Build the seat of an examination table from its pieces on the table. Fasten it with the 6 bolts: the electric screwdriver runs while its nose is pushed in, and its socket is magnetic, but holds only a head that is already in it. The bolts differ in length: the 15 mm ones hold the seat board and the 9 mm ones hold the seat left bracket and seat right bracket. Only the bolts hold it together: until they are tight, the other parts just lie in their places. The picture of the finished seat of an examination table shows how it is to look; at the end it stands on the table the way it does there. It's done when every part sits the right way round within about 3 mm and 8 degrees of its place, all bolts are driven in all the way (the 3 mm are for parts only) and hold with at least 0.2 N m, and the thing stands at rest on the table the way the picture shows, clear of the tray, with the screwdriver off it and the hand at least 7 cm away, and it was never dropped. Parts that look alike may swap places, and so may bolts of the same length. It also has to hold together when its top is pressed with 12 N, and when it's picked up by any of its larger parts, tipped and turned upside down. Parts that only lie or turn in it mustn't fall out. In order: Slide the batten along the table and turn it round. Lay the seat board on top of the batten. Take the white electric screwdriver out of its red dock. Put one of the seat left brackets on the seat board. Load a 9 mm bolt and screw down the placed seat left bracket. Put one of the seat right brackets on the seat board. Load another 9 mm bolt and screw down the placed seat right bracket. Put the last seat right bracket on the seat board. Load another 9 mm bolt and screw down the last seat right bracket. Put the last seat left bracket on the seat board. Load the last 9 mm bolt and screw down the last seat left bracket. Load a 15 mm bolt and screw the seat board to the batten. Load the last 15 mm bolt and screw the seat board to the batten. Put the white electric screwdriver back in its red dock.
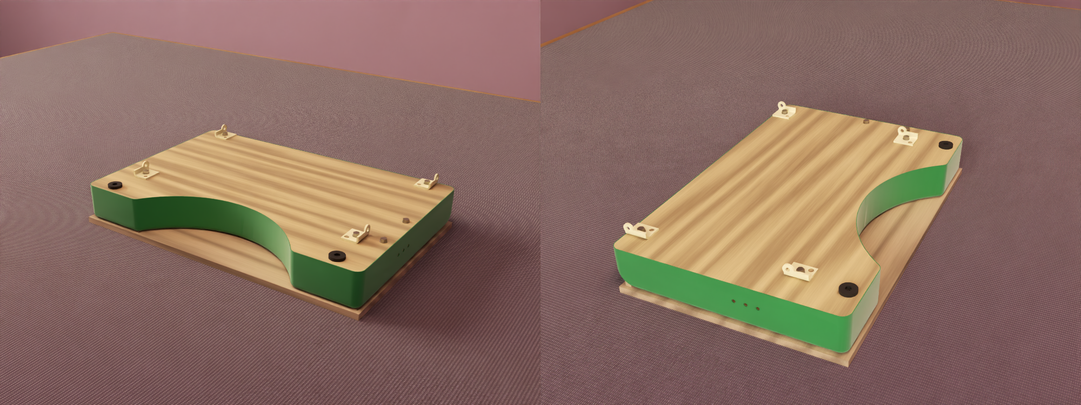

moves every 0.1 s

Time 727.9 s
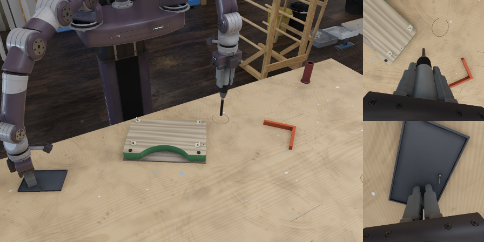C538 R368723446500600500549500413011e382610486 L538664512500600500589500546032e521549548

hold
R500498501500500500497
hold
R500499502500500500497
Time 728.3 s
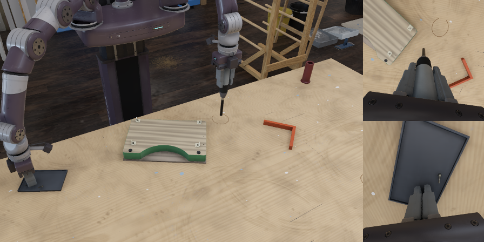C538 R368723446500600500549500413006e382610486 L539664512500600500589500546032e521549547

hold
hold
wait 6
R501498501500501500500
R504498503500505500500
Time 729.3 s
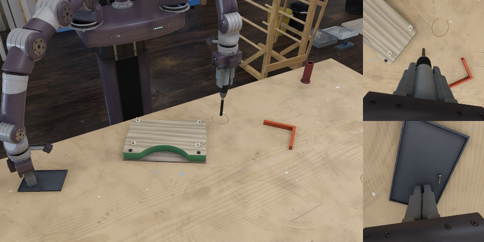C538 R368723447500600500548500412006e382610486 L539664512500600500589500546032e521549547

R507498505500508500500
R509498505500510500500
R509498505500509500500
R507498504500507500500
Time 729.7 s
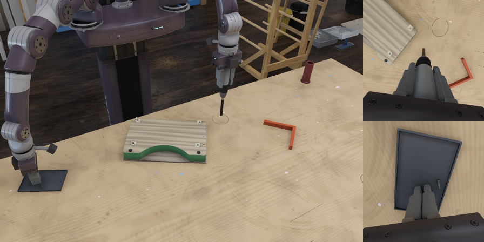C538 R371723448500600500536500407006e383608486 L539664512500600500589500546032e521549547

R504499503500504500500
R502499502
R501499502500500500505
hold
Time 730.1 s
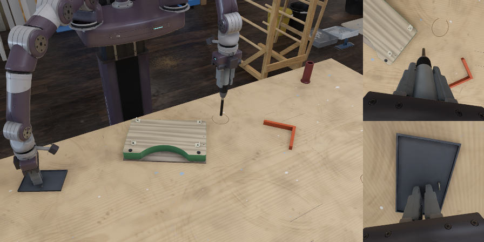C538 R372723449500600500534501406011e384607485 L539664512500600500589500546032e521549548

R499497501
R494492499499500501500
R489489498499500502500
R487491497499500503500
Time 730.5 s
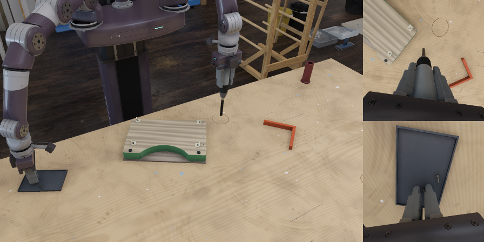C538 R369720448498600500534500406011e383605485 L539664512500600500589500546032e521549547

R488495497499500503500
R491497497499500502500
R494498499
R497498500
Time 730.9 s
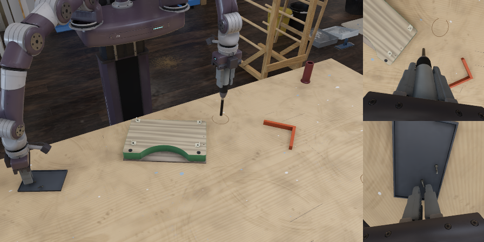C538 R365720446495600499534500406011e382605486 L539664512500600500589500546032e521549547

R499498501500500501500
hold
hold
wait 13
R501499501499500500503
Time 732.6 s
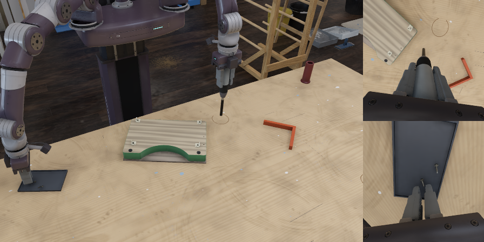C538 R365719446495600499534501406011e382605486 L539664512500600500589500546032e521549547

R502502501499498500500
R502505502500496500495
R502506501500496500500
R501505500
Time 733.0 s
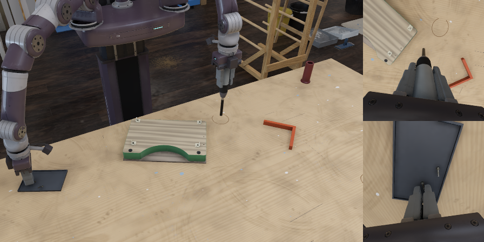C538 R366722446495600498538500407008e382608486 L539664512500600500589500546032e521549548

R501504501
R501503502
R500501501
hold
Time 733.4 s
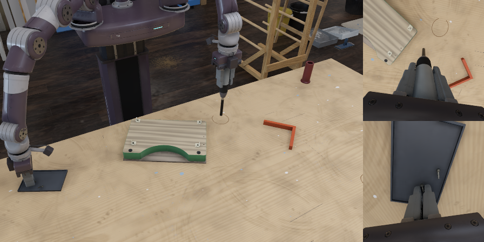C538 R366723446495600498538500408008e382609486 L539664512500600500589500546032e521549547

hold
R500500501500500500492
hold
L500498501
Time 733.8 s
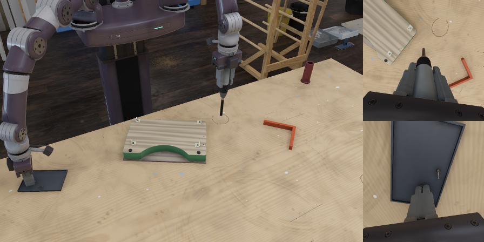C538 R366723446495600498538500408002e382609486 L539664512500600500589500546032e521549547

hold
hold
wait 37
R500493502 L496499499498500501500
R500481502 L490499496495500504500
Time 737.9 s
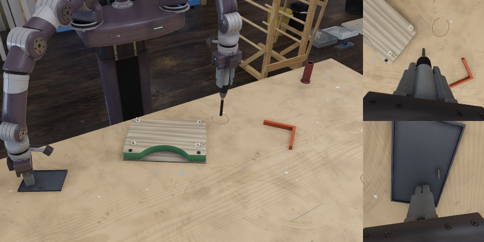C538 R366722446495600498538500408002e382608486 L538664512499600499589501546032e521549548

R507470504500500499500 L482501495492500508500
R519467508501500497500 L476504495490500511500
R533473513502500494500 L474502494488500512500
R545485517503501492500 L472500494487500513500
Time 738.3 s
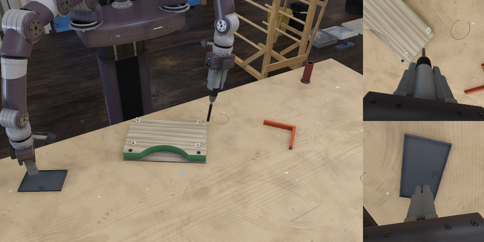C538 R374710449499600498538499408002e385593485 L528666509485598485587520545032e521549548

R549492518503501490500 L472499494487500513500
R550494518503500490500 L472499494487500513500
R550495517503500490500 L472500495487500512500
R550497515503501490500e520495495 L474500495487500512500
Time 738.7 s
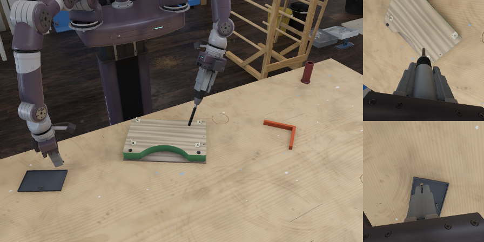C538 R395708456512599502537498407002e393588484 L516666506468589468581543539032e521552550

R550497515503501490500 L479501493488500511500
R550497517503500489500 L484505492490500510500
R550496518503500489500 L489506494492500508500
R550495518503501490500 L494504496494500505500
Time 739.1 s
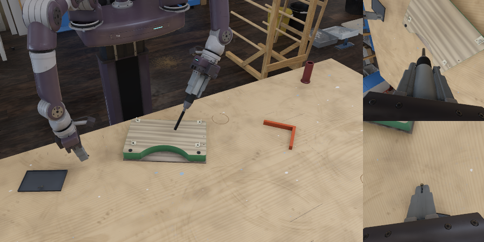C538 R416707462526596506536497407002e402586482 L508669502456578456574560532032e522559549

R551496519503501490500 L497502499497500503500
R552498519503500490500 L498501500498500502500
R552498517502500490500
R551497517502500489500 L500499501499500501500
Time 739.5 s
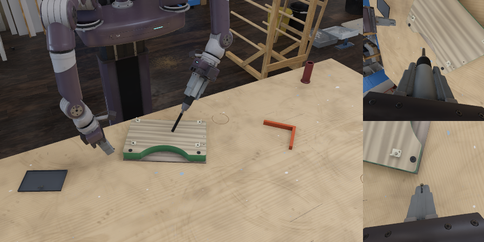C538 R438706469538592510535496406002e414587483 L507670501454575453572563530032e523561549

R551496517503501489500
R552495517503501490500
R552494518503501490500
R552493520502500490500
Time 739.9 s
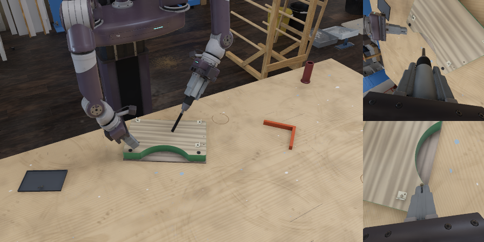C538 R460705476550585514533496406002e426589486 L507670501453575453572563530032e523561549

R549493519502500490500
R545495515503501491500
R536497511502501492500
R524500509501500494500
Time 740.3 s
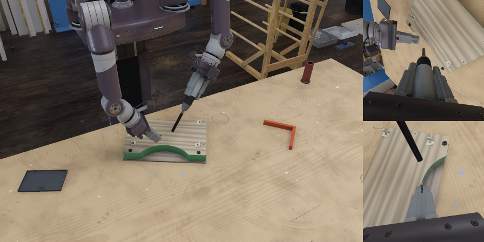C538 R479703482560578516532495405002e437591490 L508670501453575453572563530032e523561549

R514501507501500496500 L499498501
R508501505
R505500503500500499500
hold
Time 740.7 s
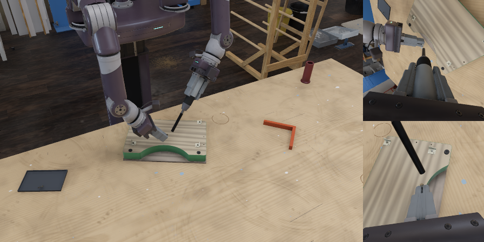C538 R484704484563576517532495405002e439593491 L507670501453575453572563530032e523561549

hold
hold
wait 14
R500499501
R505497500
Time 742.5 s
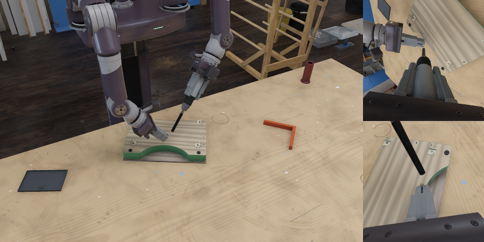C538 R484704484563576517532495405002e439593491 L507670501453575453572563530032e523561549

R510494499500500499500
R510493500
R506494501
R503495501
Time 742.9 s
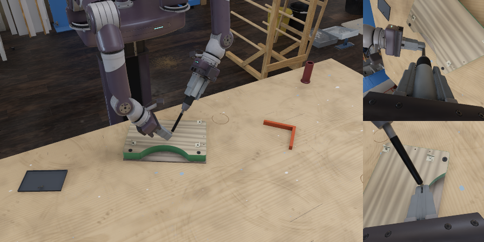C538 R488702483563576517532494405002e441592492 L508670501453575453572563530032e523561549

R501496501
R501497502
hold
R500498503
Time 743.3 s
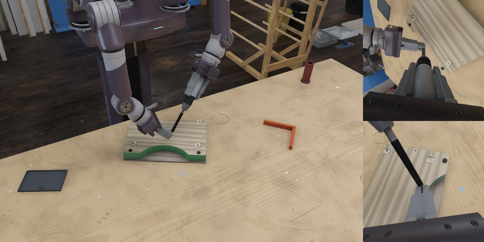C538 R488701484563576517531494405002e442591492 L508670501453575453572563530032e523561549

R500497503
hold
R499499502500499499500
R499499502497497499500
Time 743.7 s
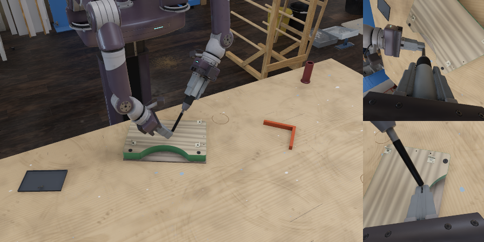C538 R488701484564575517532494406002e442591492 L508670501453575453572563530032e523561549

R499499502494495498500e502500498
R500499501492493497500 Le499503502
R500499500491492497500
R500499500491493497500
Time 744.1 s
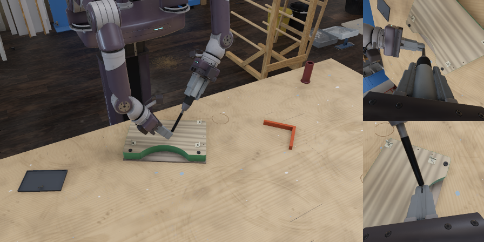C538 R488701484565575514541481411002e442591492 L508670501453575454572563530032e523562550

R501497500492494497500
R501499500496496499500
L499499500500498501500
L499499500505491506500
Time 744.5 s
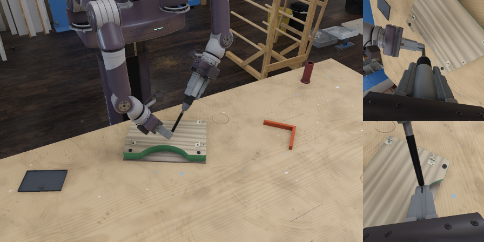C538 R488701483565575513545476414002e442590492 L508670501454575453570563533032e523561550

L500500500510483511500
L500500501512479513500
R500498502 L500499501512479513500
L500499501512479513500
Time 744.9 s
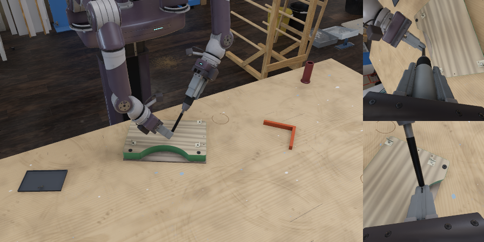C538 R489700483565575513545476414002e442590492 L508670501453575454544565562032e524561549

L500499501513479513500
L500498501513479512500
L500499501512479512500
L500499501512479513500
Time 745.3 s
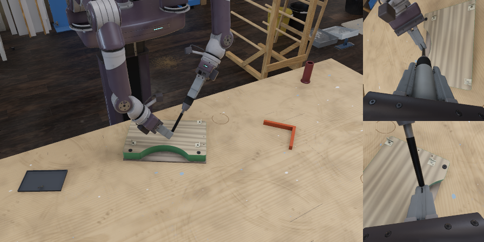C538 R489700483565575513545476414002e442590492 L508670501454576454509556583032e524561548

L500498501513479513500
L500498501513479512500
L499498502511480511500
L499498502507487507500
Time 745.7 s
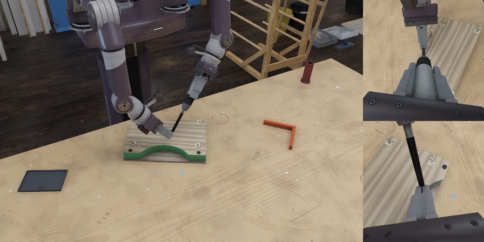C538 R489700483565575513545476414002e442590492 L508670502454576454475538589032e524560547

hold
hold
hold
hold
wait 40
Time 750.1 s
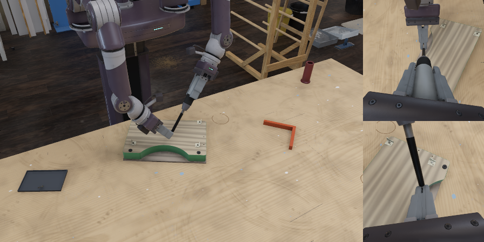C538 R489700483565575513545476414002e442590492 L508670502454576455473537589032e524560547

R500500501499500500515
R500500501499500500510
hold
R499499501
L500498501
hold
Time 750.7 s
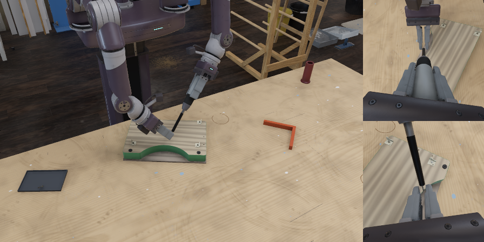C538 R489701483565575512545475414012e442590492 L508670502454576454473537589032e524560547

L501496502
L503494504
R498498500 L504492505
R494497498 L505490506
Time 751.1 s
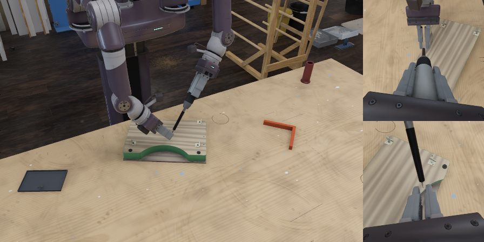C538 R488701483565575512545475414012e442590492 L509668503454576454473537589032e525558548

R489496495 L505490507
R483494491 L504490507
R481494490500499500488 L504491504500501499500
R488498494496494502500 L503495499500505495500
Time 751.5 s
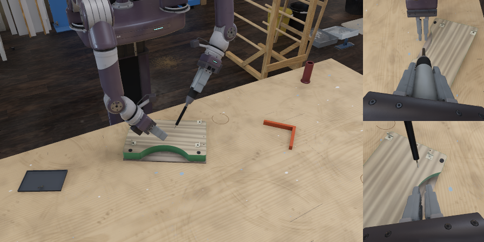C538 R482699480565575512545475414010e437589490 L512665505454577455474537589032e526555551

R497501499492489504500 L503499493499509491500
R502503501488483507500 L504501490499514486500
R503505502485478508500 L505500488499518482500
R503506503485476509500 L505500488500520481500
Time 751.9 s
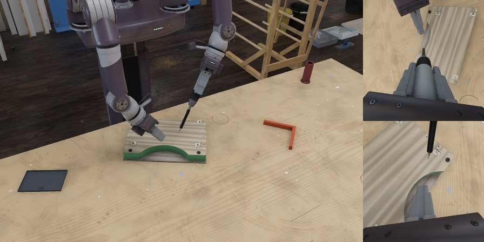C538 R482700479555582514566467433000e440587491 L513665500462585463500540591032e522553548

R502506503486475509500 L505500488501522482500
R501506502487473509500 L506500486502523482500
R501506502489473509500 L506500486502523483500
R501505502491475508500 L507499486503524484500
